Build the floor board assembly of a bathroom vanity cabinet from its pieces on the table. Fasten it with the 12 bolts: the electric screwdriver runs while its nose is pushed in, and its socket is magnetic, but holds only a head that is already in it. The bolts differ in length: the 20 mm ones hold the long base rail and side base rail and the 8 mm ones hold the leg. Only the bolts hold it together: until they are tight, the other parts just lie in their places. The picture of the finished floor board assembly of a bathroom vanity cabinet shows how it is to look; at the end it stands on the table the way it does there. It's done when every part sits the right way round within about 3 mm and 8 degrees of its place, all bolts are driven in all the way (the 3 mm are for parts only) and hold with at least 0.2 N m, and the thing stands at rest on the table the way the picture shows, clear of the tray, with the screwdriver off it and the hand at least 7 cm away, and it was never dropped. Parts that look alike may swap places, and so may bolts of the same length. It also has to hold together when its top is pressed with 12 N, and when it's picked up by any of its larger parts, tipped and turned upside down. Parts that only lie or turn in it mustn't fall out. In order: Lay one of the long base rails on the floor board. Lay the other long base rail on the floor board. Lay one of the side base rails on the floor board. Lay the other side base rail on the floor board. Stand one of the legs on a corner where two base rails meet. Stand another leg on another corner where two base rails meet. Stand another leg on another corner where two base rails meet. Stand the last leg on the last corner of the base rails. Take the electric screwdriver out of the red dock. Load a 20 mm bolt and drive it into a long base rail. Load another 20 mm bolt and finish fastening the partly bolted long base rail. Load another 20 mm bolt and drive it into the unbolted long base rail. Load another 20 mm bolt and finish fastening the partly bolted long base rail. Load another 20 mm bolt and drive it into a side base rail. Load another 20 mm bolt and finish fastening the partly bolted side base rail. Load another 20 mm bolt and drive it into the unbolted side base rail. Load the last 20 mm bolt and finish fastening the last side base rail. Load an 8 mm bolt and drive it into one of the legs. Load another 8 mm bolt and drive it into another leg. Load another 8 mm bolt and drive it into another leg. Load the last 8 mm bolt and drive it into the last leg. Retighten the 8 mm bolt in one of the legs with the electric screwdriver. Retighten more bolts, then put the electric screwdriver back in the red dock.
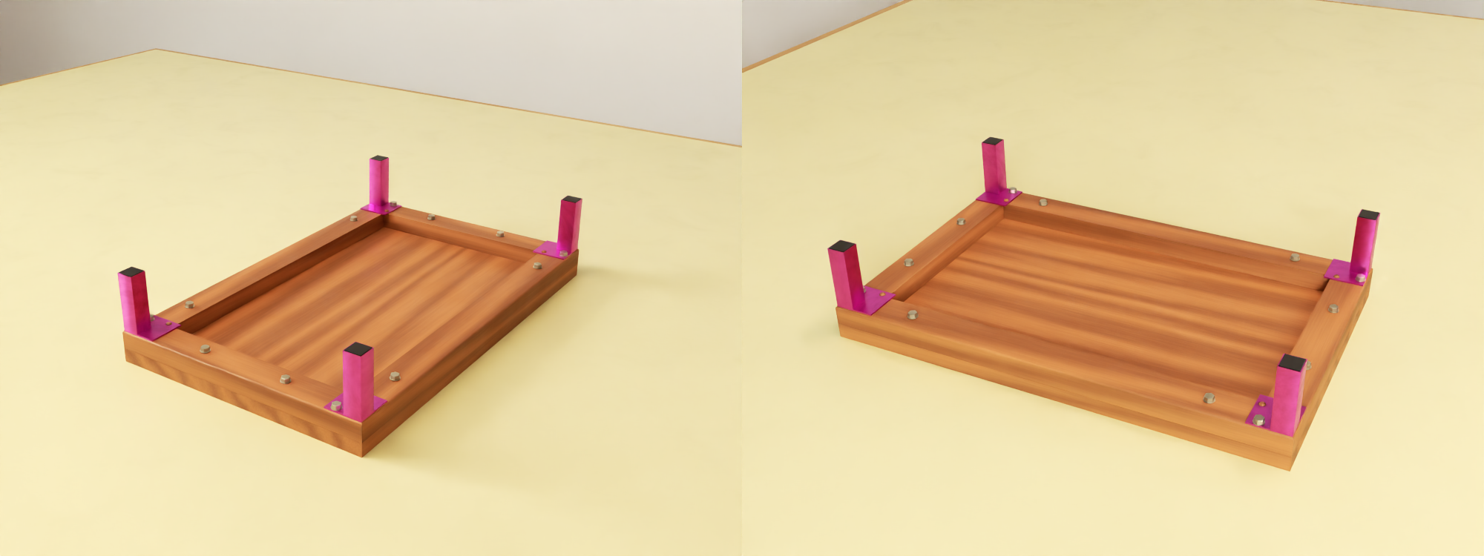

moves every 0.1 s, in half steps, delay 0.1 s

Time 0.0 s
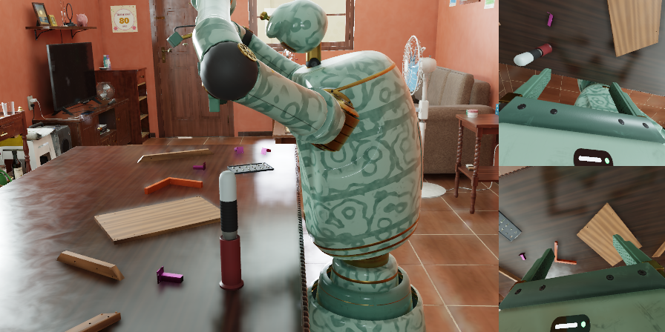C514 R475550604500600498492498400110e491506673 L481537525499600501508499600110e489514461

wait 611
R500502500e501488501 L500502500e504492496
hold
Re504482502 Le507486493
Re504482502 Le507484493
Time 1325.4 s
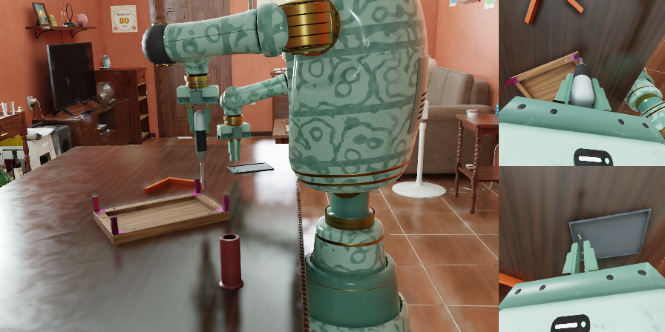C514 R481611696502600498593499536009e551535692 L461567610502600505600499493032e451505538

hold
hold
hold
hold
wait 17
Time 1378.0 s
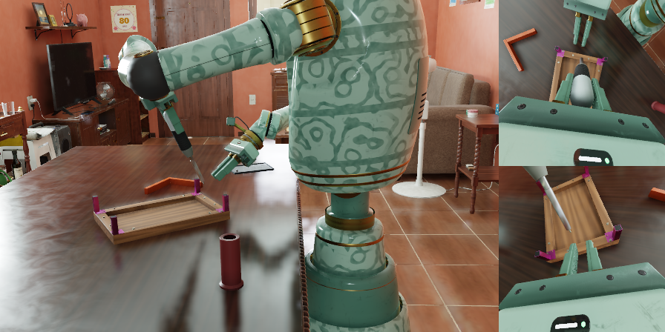C514 R471599601430563466463508592017e554555677 L447561581537590522549501413032e450518500

R511510595489548470500 L443498500490472507500
R511512598490550468500 L433496501487466506500
R513512600490548468500 L429498503485462508500
R514510601490550468500 L428500501487462509500
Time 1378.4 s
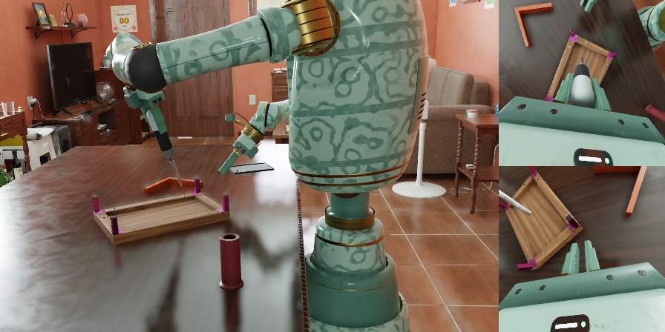C514 R474601622437576485500520598012e560551681 L435560581528594521567497426032e449515503

R514510601490550468500 L428498501487462509500
R514510598490550468500 L429494500485460508500
R517510598489550467503 L426494500485460508500
R520508596489550467500 L426496500487460509500
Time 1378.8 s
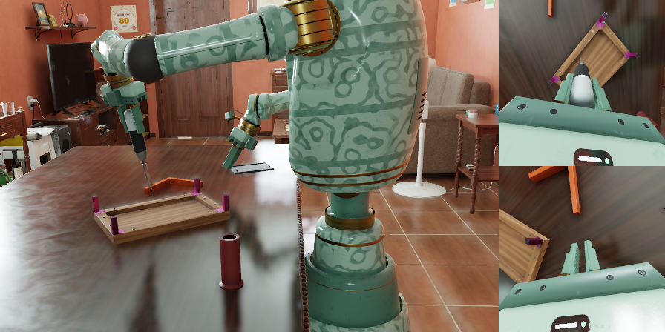C514 R477603644454589498541523588012e562546687 L419560581516597517586495450032e448511509

R518508594490548468495 L428496498485462511500
R517508593490548468494 L431498498485462508500
R520508596489550467500 L436502499487466506500
R520506593489548470500 L448510499490472507500
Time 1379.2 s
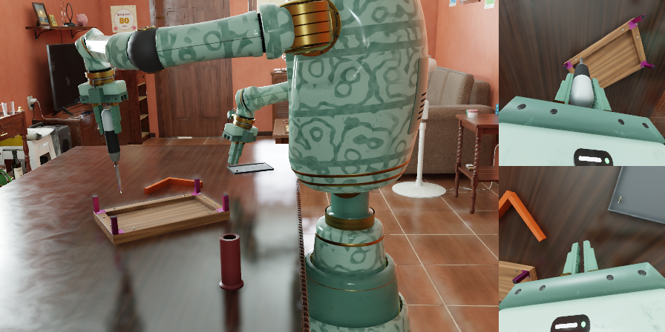C514 R481605664477597503574516565008e561540691 L403560581507599510597496477032e447507520

R519506589490546471500 L460514498493478507500
R514510577493540474500 L473518497494484505500
R510518556494530481500 L487520498496492504500
R507522537496520487500 L496520498499496501500
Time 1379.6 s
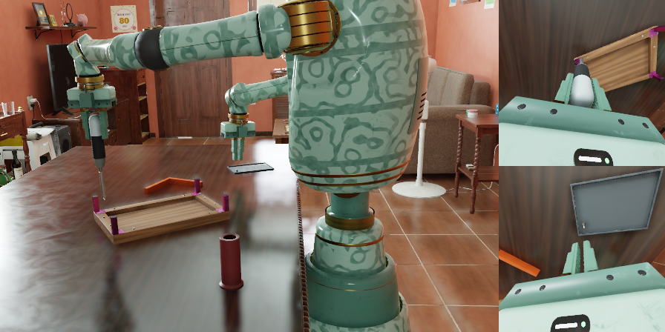C514 R484607682498600499593502537008e558536693 L396564580502600505600499492032e449507530

R503518519499508493500 L500514497
R503512506500502497500 L501508499
hold
hold
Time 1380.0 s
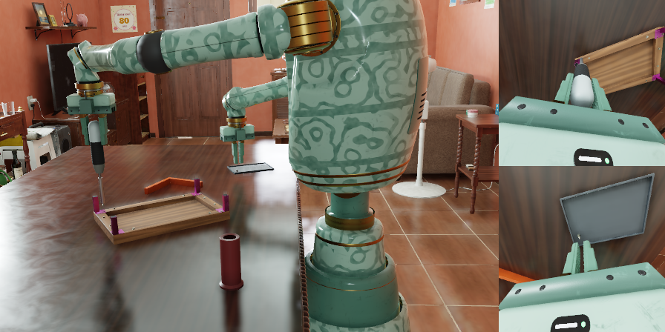C514 R485611686503600498595498531008e555537691 L395568580502600504600499493032e449508531

hold
hold
hold
hold
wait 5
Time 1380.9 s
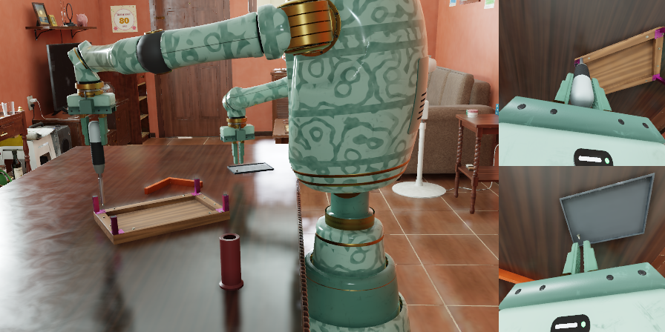C514 R485611686502600498595498531008e555537691 L395568580502600504600499493032e449509531

hold
hold
hold
hold
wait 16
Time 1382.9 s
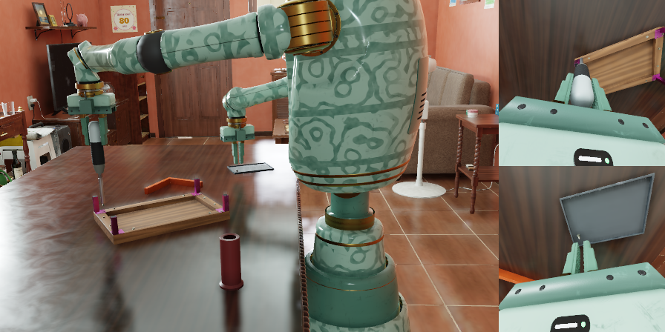C514 R485611686502600498595498531008e555537691 L395568580502600504600499493032e449509531

hold
hold
hold
hold
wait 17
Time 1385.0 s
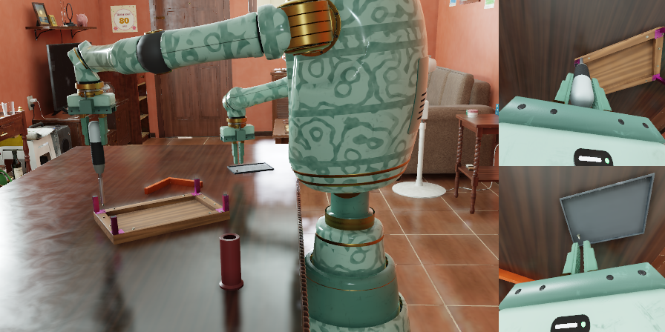C514 R485611686502600498595498531008e555537691 L395568580502600504600499493032e449509531

hold
hold
hold
hold
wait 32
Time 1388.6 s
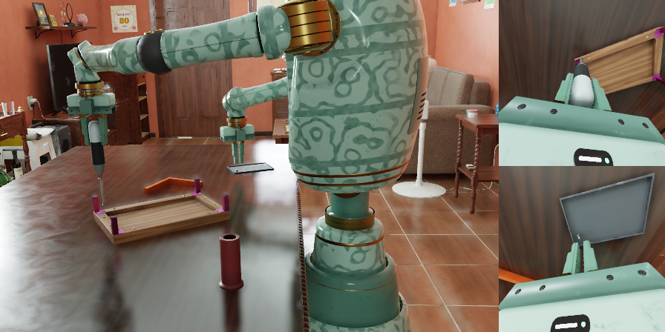C514 R485611686502600498595498531008e555537691 L395568580502600504600499493032e449509531

hold
L499500496
L496504490
L495506488
L496506493
L499504496
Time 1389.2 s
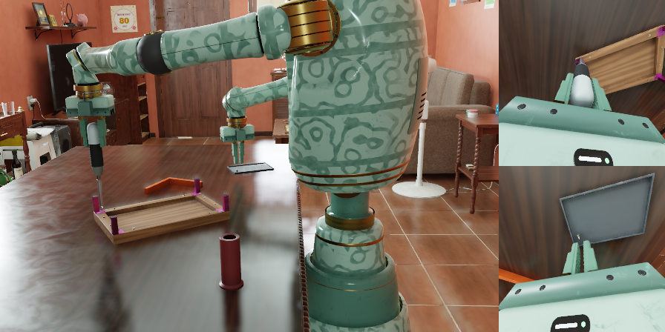C514 R485611686502600498595498531008e555537691 L394569579502600505600499493032e449509531

L501502499
L501502499
L501502501
hold
